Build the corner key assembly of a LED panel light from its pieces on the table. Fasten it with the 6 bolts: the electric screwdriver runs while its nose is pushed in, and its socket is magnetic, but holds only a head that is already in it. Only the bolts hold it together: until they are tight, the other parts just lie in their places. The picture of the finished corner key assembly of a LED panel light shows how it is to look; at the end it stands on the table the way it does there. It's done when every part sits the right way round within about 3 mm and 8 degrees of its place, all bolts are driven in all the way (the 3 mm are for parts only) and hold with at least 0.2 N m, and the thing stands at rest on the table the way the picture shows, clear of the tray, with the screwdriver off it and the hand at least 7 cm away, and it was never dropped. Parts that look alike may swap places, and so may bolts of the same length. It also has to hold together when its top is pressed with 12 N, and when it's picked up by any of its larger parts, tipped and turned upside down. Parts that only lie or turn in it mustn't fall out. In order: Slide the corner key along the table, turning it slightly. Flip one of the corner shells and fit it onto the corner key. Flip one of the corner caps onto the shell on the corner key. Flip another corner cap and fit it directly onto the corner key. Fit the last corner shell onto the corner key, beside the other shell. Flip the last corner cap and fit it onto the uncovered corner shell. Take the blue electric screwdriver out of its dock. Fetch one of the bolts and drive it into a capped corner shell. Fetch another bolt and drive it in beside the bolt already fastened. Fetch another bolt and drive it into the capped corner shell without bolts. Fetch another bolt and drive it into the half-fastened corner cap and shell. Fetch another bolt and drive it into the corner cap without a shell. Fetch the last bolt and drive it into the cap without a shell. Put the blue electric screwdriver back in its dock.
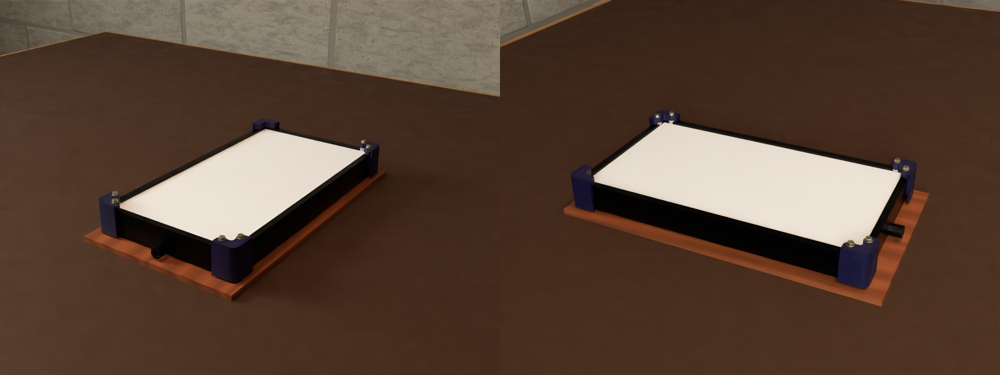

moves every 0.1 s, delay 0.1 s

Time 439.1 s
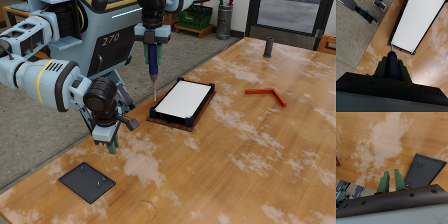C532 R456647422502598518477518404016e383579434 L486605488500600499597500475030e529557553

R483500476493517503500
R483501476493516502500
R485502478493515502500
R488503481494513502500
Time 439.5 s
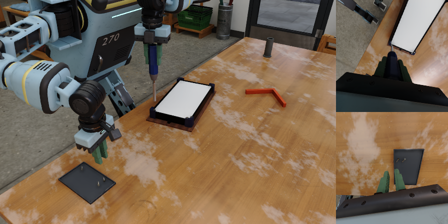C532 R449648411501600507453507412016e378578435 L486605488500600499597500475030e529557553

R491505485496510501500
R493507489497507501500
R495509494498505501500e500498500
R498509497
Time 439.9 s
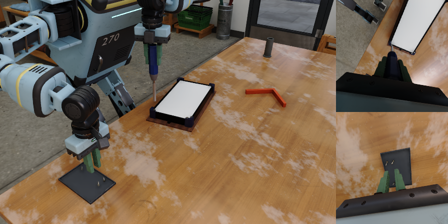C532 R445650405500600501441501419016e376579436 L486605488500600499597500475030e529557553

R500506498499501500500
R500506500
R500504501
R500503501
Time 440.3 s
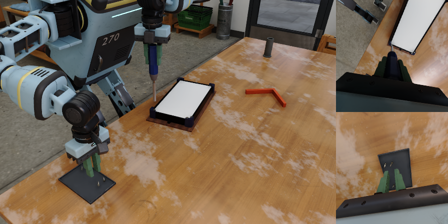C532 R445653405500600500440500420016e377578436 L486605488500600499597500475030e529557553

R500501500
hold
hold
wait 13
R500505500
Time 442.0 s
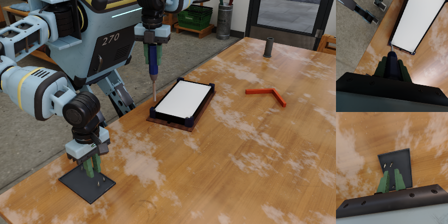C532 R445654405500600500440500420016e377579435 L486605488500600499597500475030e529557553

R499511501
R499515501
R500515501
R500512500
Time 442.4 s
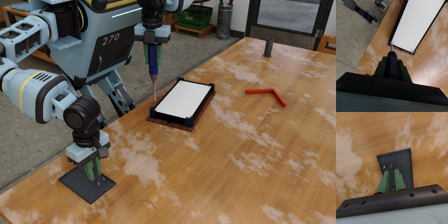C532 R445658405500600500440500420016e378580435 L486605488500600499597500475030e529557553

R500509500
R500507500
R500505500
R500503500
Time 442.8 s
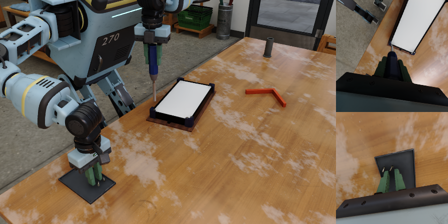C532 R445662405499600500440500420016e379581435 L486605488500600499597500475030e529557553

R500502500
R500502500500500500484
hold
R499502500
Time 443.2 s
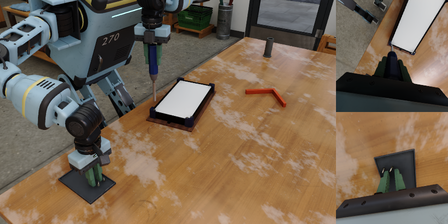C532 R445663405500600500440500420006e379581435 L486605488500600499597500475030e529557553

hold
R499502499500500500500
hold
hold
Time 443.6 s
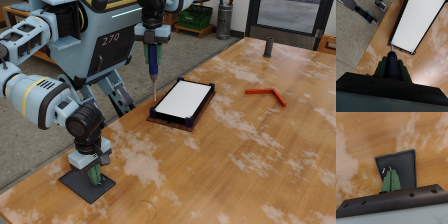C532 R445663405500600500440500420001e379581435 L486605488500600499597500475030e529557553

R499502500
hold
hold
R499502500500500500515
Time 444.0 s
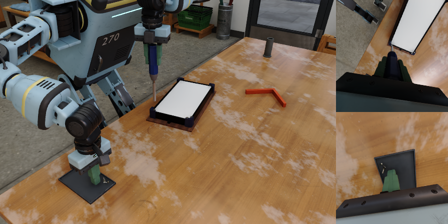C532 R445663405500600500440500420000e379581435 L486605488500600499597500475030e529557553

hold
hold
hold
R500500501
R500495501
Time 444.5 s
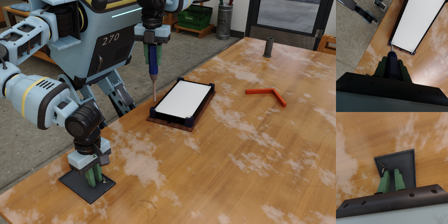C532 R445663405500600500440500420015e379581435 L486605488500600499597500475030e529557553

R500488500
R500483499
R501484500
R501487500
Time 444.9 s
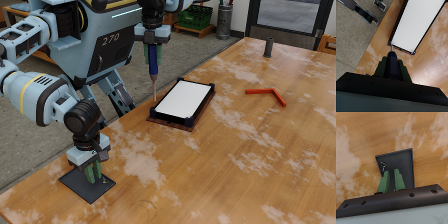C532 R445659405500600500440500420015e377580435 L486605488500600499597500475030e529557553

R501490499
R500493499
R500496500
hold
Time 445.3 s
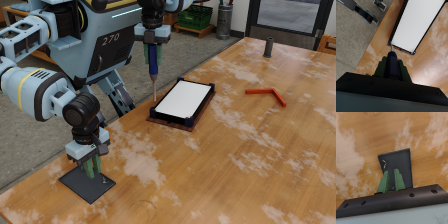C532 R445654405500600500440500420015e377579436 L486605488500600499597500475030e529557553

hold
hold
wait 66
R500500500500500500503
R498499502500502500500
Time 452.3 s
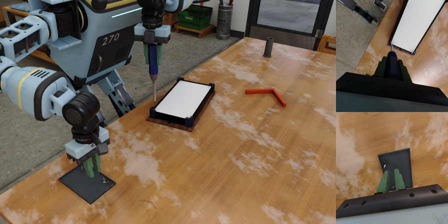C532 R445654405500600500440500420016e377579436 L486605488500600499597500475030e529557553

R496498504500505500496
R494497506500509500500
R492496508500511500500
R490495510500514500500
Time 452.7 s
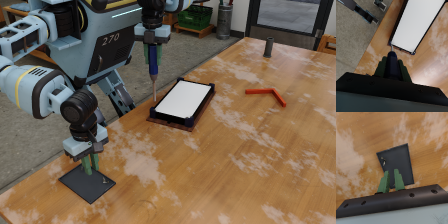C532 R443653407500600500432500427014e375579436 L486605488500600499597500475030e529557553

R488494511500517500500
R487494513500518500500
R487494514500519500500
R487496513500518500500
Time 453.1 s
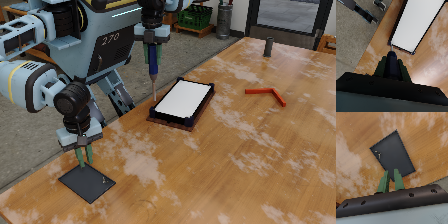C532 R438650412500600499416500446014e368578439 L486605488499600499597500475030e529557553

R488498511501516500500
R491500509501513500500
R494502506500509500500
R496505504500506500500
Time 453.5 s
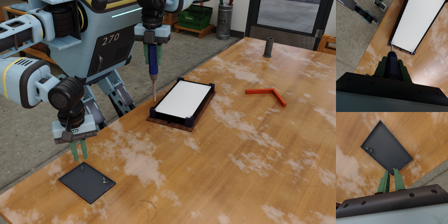C532 R433650417500600500405500468014e362577442 L486605488500600499597500475030e529557553

R497508503500504500500
R498508501
R499506500
R500504500
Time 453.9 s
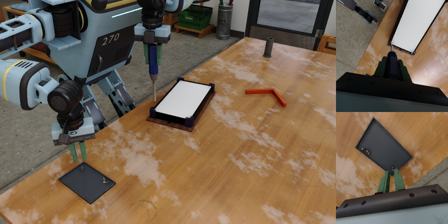C532 R432653418500600500404500471014e361578442 L486605488500600499597500475030e529557553

R500503500
hold
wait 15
R500501500
R500507500500501500500
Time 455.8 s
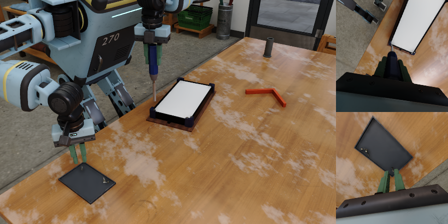C532 R432653418500600500404500471014e361578442 L486605488500600499597500475030e529557553

R500513500500502500500
R500514500
R499512501500501500500
R499510501
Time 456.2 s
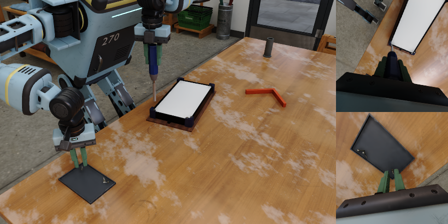C532 R432659418500600500404500473014e363579441 L486605488500600499597500475030e529557553

R500508500
R501506500
R500504500
R499503500
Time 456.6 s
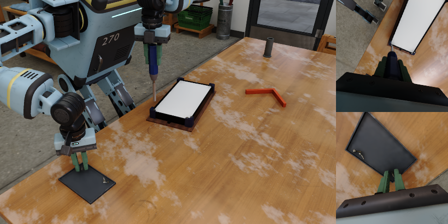C532 R432662418500600500404500474014e363580441 L486605488500600499597500475030e529557553

R500502500
hold
hold
R500500500500500500497
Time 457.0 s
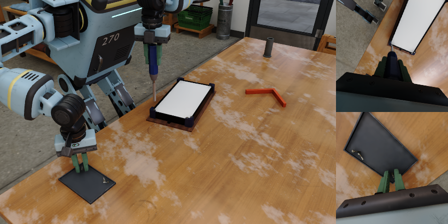C532 R432663418500600500404500474014e364580441 L486605488500600499597500475030e529557553

hold
R500500500500500500497
hold
R500500500500500500497
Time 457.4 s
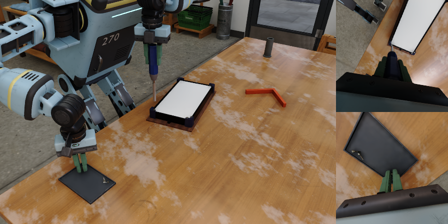C532 R432663418500600500404500474007e364580441 L486605488500600499597500475030e529557553

hold
hold
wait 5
R501499498
R502498494
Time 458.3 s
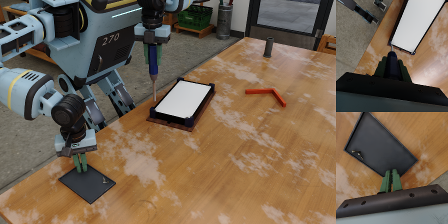C532 R432663417500600500404500474006e364580441 L486605488500600499597500475030e529557553

R504498491
R504499491
R503501494
R501502497500500500506
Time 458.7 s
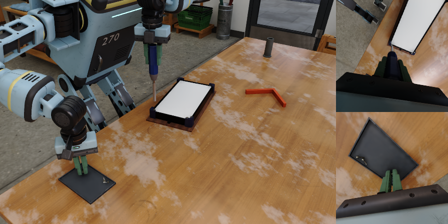C532 R434662414500600500404500474006e366580440 L486605488500600499597500475030e529557553

hold
hold
R500496500
R500491500
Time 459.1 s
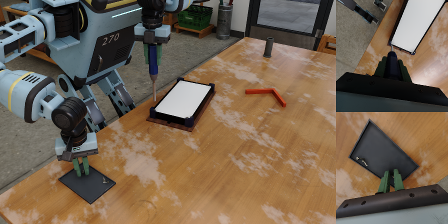C532 R434662414500600500404500474012e366580440 L486605488500600499597500475030e529557553

R499486503
R498485507
R498487508
R498490506
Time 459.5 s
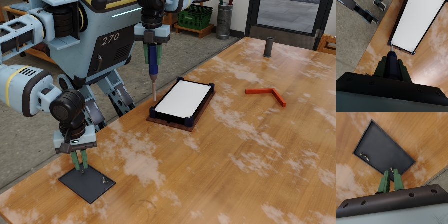C532 R433657416500600500404500473012e364579441 L486605488500600499597500475030e529557553

R498493505
R499495503
R500497502
hold
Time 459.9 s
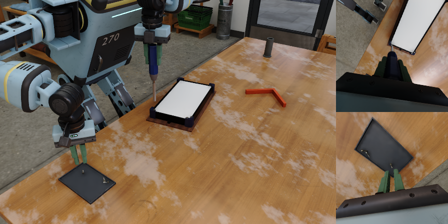C532 R433654417500600500404500474012e362578442 L486605488500600499597500475030e529557553

hold
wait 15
R500501500
R500506499500498500500
R500512499500495500500
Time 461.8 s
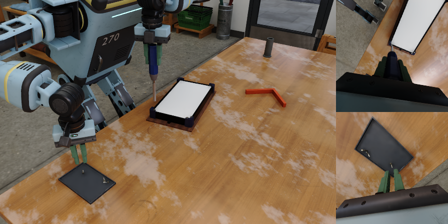C532 R433654417500600500404500473012e362578442 L486605488500600499597500475030e529557553

R500515499500495500500
R500515499500497500500
R501512500
R500509500500499500500
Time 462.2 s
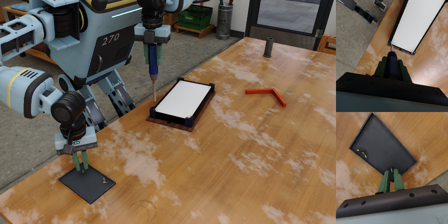C532 R433661417500600500405500468012e364580441 L486605488500600499597500475030e529557553

R500506500
R500505500
R500503500
R500503500
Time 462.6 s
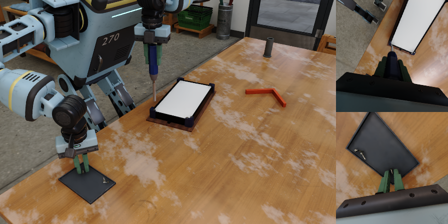C532 R433663417500600500406500467012e365580440 L486605488500600499597500475030e529557553

R500503500500500500488
hold
hold
hold
hold
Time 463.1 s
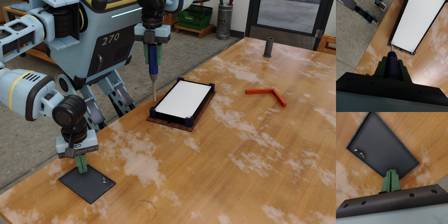C532 R433663417500600500406500467002e365580440 L486605488500600499597500475030e529557553

hold
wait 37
R499497500 L505498502498500501500
R499489501 L511496505496500502500
R503479503501498499500 L518494510493500504500
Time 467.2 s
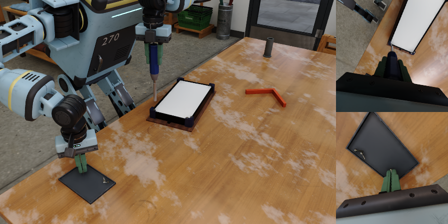C532 R433662417500600500406500467002e364580441 L488605489499600497597501475030e530557554

R507475507502494499500 L522493514491500505500
R511480512504489498500 L525493515490500505500
R515488515506486496500 L526492514489500506500
R516495517506484496500 L522493512491500505500
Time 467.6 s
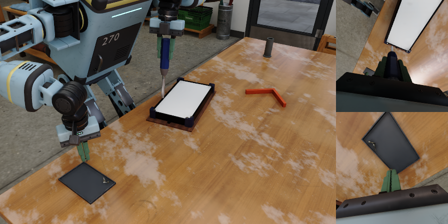C532 R436653421503600505410504456002e363579441 L498602494491598483597504474030e542559566

R517497518506483495500 L518495509493500503500
R517499518506483494500 L512496506496500502500e510502518
R517499518506484494500 L508497504497500502500
R517499517506484494500 L506498503497500501500
